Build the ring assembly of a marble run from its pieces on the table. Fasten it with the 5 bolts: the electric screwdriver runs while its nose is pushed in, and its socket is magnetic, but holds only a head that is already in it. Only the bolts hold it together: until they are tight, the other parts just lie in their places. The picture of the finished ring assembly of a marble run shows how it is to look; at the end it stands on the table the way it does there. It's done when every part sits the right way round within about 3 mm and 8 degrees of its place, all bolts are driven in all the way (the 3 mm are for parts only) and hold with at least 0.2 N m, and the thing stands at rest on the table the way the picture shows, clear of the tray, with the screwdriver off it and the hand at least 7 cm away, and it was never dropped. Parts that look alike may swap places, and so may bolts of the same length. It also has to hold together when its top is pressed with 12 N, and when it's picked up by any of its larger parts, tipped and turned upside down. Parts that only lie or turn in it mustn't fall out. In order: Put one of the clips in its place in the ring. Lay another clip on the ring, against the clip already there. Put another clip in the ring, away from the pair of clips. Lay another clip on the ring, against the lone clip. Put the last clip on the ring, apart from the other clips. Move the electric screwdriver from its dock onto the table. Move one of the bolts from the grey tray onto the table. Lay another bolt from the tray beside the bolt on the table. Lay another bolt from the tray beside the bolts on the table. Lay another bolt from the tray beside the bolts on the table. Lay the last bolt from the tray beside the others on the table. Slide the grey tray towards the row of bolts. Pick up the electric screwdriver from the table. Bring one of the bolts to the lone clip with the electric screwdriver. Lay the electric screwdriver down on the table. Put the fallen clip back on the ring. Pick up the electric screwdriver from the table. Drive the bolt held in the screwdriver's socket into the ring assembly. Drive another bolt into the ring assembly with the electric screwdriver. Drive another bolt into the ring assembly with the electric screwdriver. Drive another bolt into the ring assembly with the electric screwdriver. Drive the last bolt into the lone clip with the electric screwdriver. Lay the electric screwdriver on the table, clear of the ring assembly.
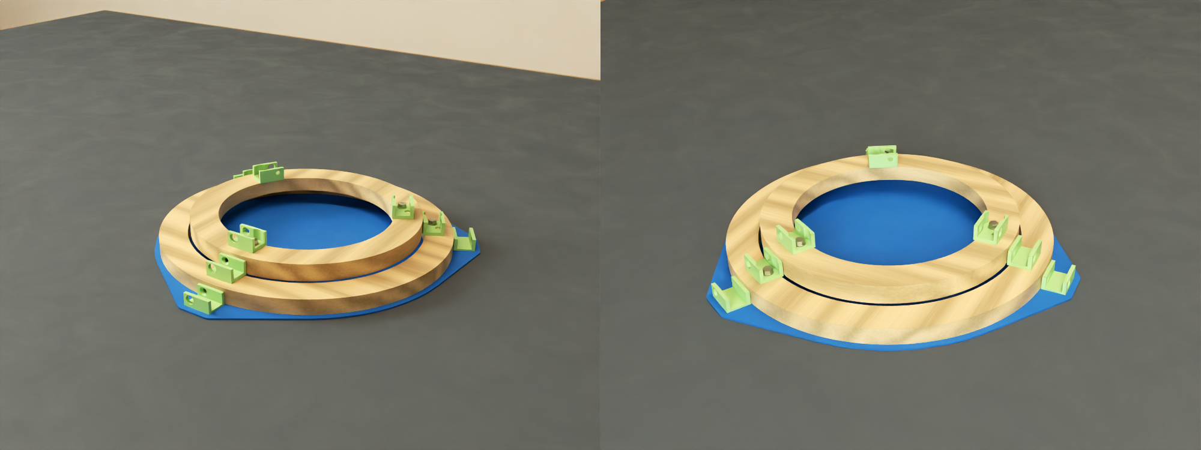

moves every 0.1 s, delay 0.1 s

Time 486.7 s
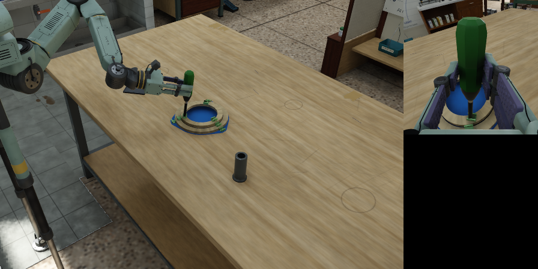C539 R483695554594528518514514402033e385639614

hold
hold
hold
hold
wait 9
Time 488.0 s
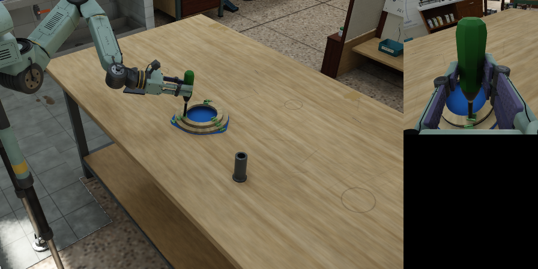C539 R483695554594528518514514402033e385639614

hold
hold
hold
hold
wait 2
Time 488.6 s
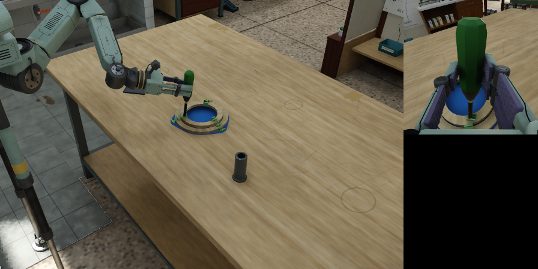C539 R483695554594528518514514402033e385639614

hold
hold
hold
hold
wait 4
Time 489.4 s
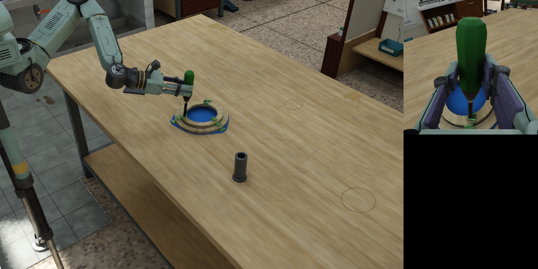C539 R483695554594528518514514402033e385639614

hold
hold
hold
hold
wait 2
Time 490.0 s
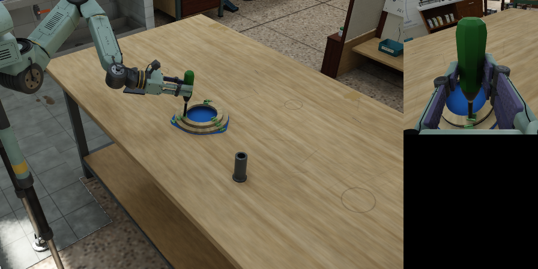C539 R483695554595528518514514402033e385639614

hold
hold
hold
hold
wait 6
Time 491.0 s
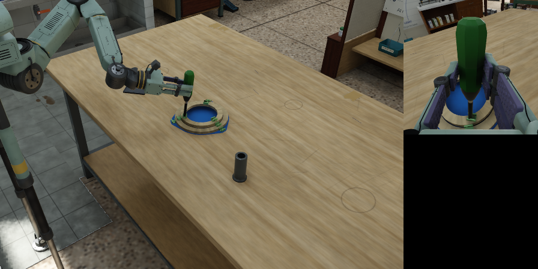C539 R483695554594528518514514402033e385639614

hold
hold
hold
hold
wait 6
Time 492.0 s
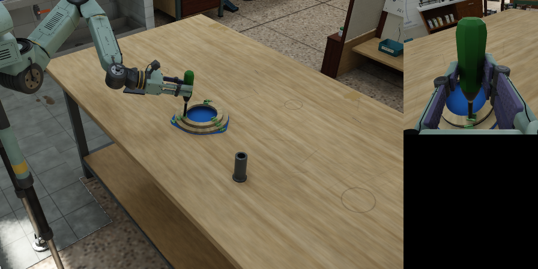C539 R483695554594528518514514402033e385639614

hold
hold
hold
hold
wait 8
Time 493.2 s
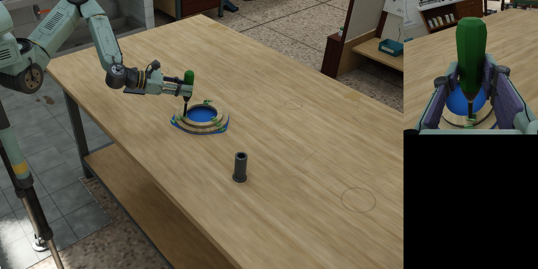C539 R483695554594528518514514402033e385639614

hold
hold
hold
hold
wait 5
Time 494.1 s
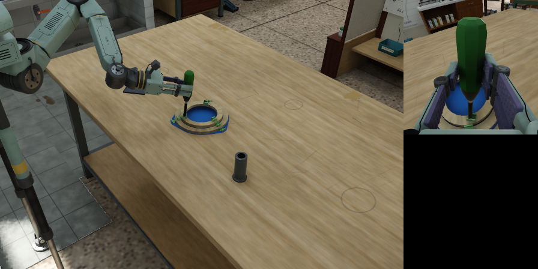C539 R483695554594528518514514402033e385639614

hold
hold
hold
hold
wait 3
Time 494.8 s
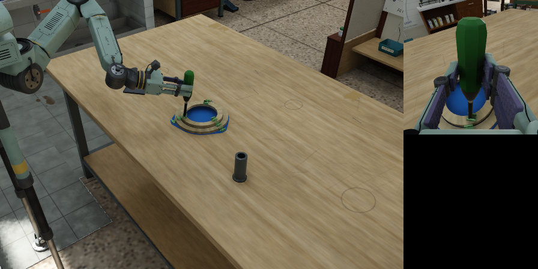C539 R483695554594528518514514402033e385639614

hold
hold
hold
hold
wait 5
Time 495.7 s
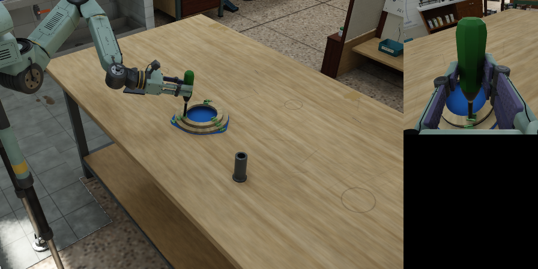C539 R483695554594528518514514402033e385639614

hold
hold
hold
hold
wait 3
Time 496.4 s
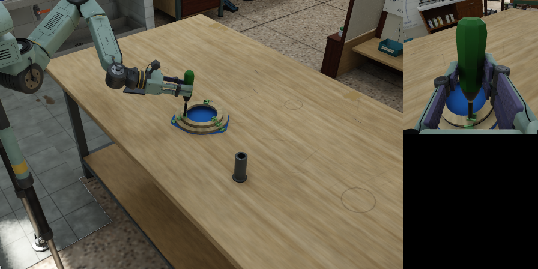C539 R483695554594528518514514402033e385639614

hold
hold
hold
hold
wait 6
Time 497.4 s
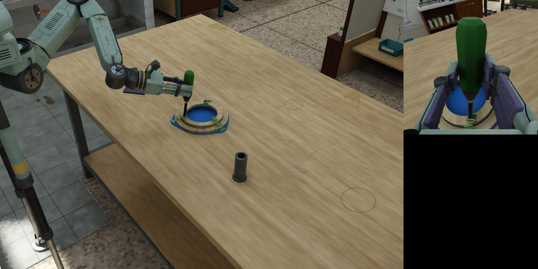C539 R483695554595528518514514402033e385639614

hold
hold
hold
hold
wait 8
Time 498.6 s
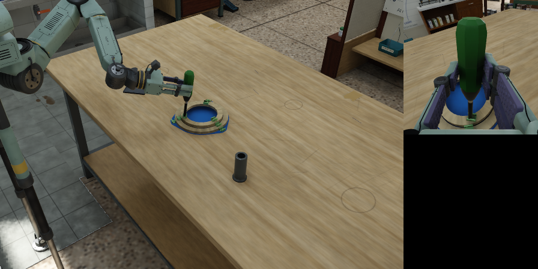C539 R483695554595527518514514402033e385639614

hold
hold
hold
hold
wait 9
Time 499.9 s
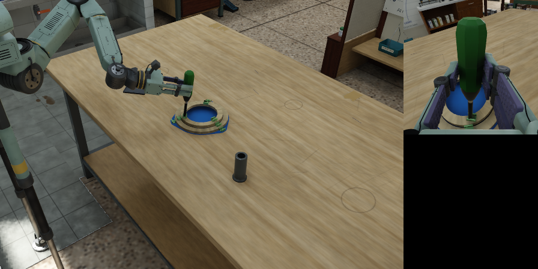C539 R483695554594528518514514402033e385639614

hold
hold
hold
hold
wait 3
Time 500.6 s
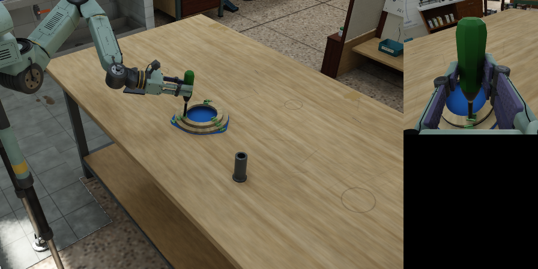C539 R483695554594528518514514402033e385639614

hold
hold
hold
hold
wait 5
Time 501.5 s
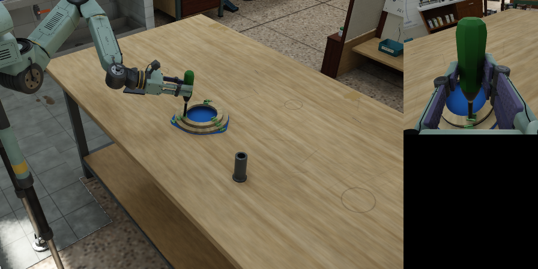C539 R483695554594528518514514402033e385639614

hold
hold
hold
hold
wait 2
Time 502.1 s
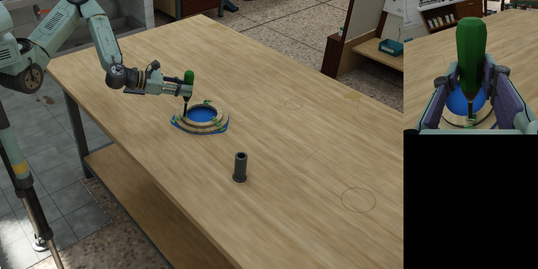C539 R483695554594528518514514402033e385639614

hold
hold
hold
hold
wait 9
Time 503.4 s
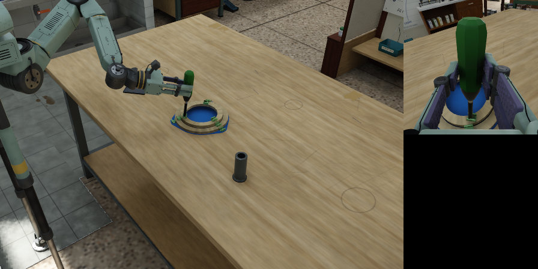C539 R483695554594528518514514402033e385639614

hold
hold
hold
hold
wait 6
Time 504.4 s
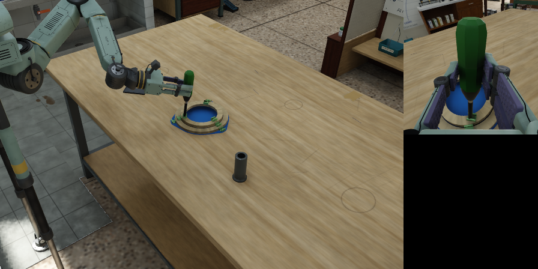C539 R483695554594528518514514402033e385639614

hold
hold
hold
hold
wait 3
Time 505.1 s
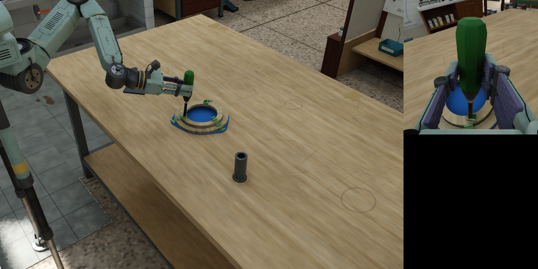C539 R483695554594528518514514402033e385639614

hold
hold
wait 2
R500500499499500500500e501504502
R500500498e502508503
